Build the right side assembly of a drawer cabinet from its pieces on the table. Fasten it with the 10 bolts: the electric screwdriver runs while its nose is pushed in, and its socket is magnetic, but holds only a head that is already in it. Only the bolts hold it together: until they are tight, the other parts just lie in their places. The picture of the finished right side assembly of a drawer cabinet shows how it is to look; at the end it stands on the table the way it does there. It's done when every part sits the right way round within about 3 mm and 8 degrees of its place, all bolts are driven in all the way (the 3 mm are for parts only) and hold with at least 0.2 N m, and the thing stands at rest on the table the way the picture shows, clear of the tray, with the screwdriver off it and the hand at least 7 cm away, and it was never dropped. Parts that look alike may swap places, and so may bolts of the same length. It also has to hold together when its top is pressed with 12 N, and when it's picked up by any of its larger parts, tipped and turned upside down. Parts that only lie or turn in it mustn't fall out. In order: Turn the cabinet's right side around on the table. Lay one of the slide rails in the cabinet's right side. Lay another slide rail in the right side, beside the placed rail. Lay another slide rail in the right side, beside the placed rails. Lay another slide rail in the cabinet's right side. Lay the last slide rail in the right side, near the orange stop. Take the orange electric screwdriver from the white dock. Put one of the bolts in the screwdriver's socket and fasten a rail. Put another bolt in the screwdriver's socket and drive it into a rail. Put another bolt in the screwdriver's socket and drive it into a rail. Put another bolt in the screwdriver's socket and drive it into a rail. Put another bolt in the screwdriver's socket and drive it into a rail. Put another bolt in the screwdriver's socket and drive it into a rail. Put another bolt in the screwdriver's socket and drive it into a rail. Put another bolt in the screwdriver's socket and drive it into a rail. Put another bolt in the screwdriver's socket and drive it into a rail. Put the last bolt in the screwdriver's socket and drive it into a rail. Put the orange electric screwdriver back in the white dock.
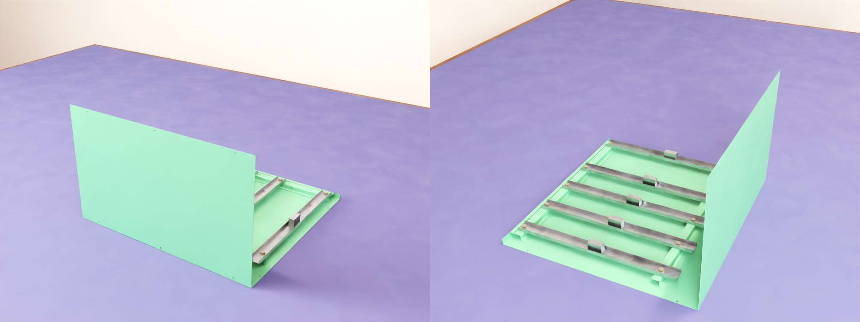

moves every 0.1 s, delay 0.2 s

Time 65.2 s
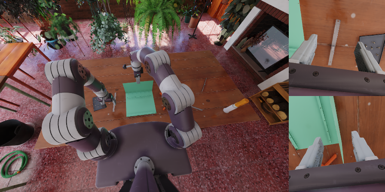C560 R485661382501600500487500599060e512570328 L428681336500600500400500494054e436562306

L497530540
L497532541
L497533540
L498531534501501500500
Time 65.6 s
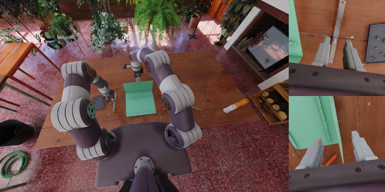C560 R485661382501600500487500599060e512570328 L427696354500600499400500494030e435576318

L499527525
L500522515
L501517505
L502510500
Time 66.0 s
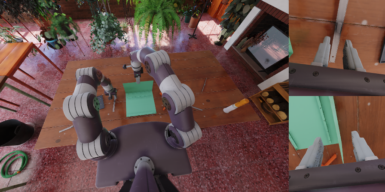C560 R485661382501600500487500599060e512570327 L426706363500600499400500495030e434590325

hold
hold
L500499499
hold
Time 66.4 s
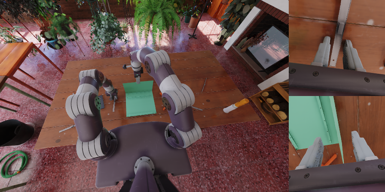C560 R485661382501600500487500599060e512570328 L426709363500600500400500495030e434593326

hold
L501499499500500500480
hold
L501500500
hold
L501500500500499500496
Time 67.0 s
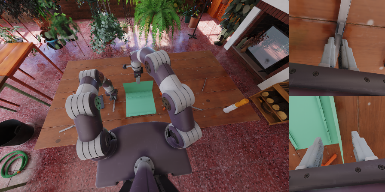C560 R485661382501600500487500599060e512570328 L426709363500600500400500495014e434593326

L501500500500499500505
hold
hold
R504499498500498501500 L501498499
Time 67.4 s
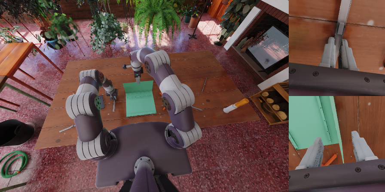C560 R485661382501600500487500599060e512570328 L427709363500600500400500494014e434593326

R518499492500492501500 L502490499
R534500485500485500500 L507481497
R545501482500479500500 L522476491
R550503481500476500500 L537477486500499500500
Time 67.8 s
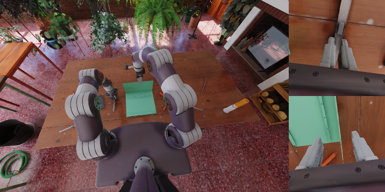C560 R492662379500600500476500597060e517566325 L428706362500600500400500494014e436589325

R552504483500474500500 L547484483
R552505485499473499500 L551489484500498500500
R553504487499472499500 L552492485
R553504488500471499500 L553492488499498499500
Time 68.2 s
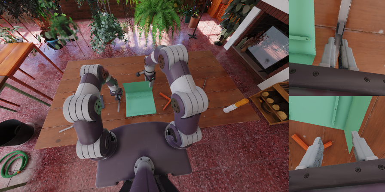C560 R513663373500600500442500581060e527559323 L445698357499600501400499492014e447580322

R553503490500471499500 L553493492499498499500
R554504493500471499500 L553493497
R554505497500471499500 L553493503500499499500
R552505500500472499500 L551494507500498499500
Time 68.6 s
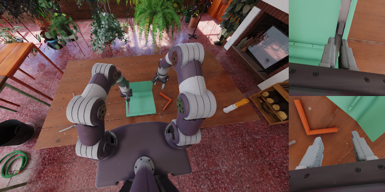C560 R536665369499600501413499550060e539557321 L467695354499600500401499489014e461578320

R544504505500476499500 L544497507
R534502506500481499500 L535500506500499499500
R518501504500490498500 L521504503
R506500501500497498500 L510506501
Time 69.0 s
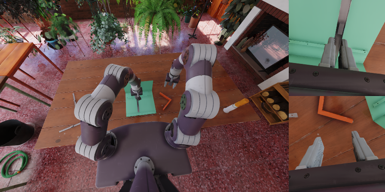C560 R555668371499600500401499514060e549559323 L487694357499600500401499487014e472580319

hold
R499498499500500500500 L500501499
hold
L500499499
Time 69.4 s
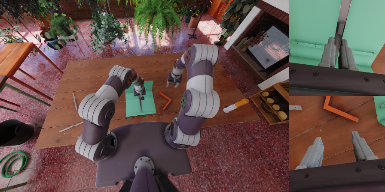C560 R556668371500600500401500513060e550559323 L489696358500600500401500487014e474582319

hold
hold
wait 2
R499499499
hold
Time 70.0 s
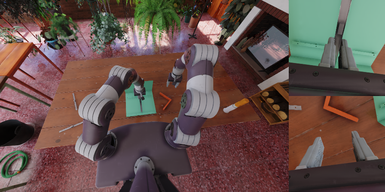C560 R556668371500600500401500513060e550559323 L489696358500600500401500487014e474582319

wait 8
L499503498
L500512497
L501519496
L500519498
L499515499
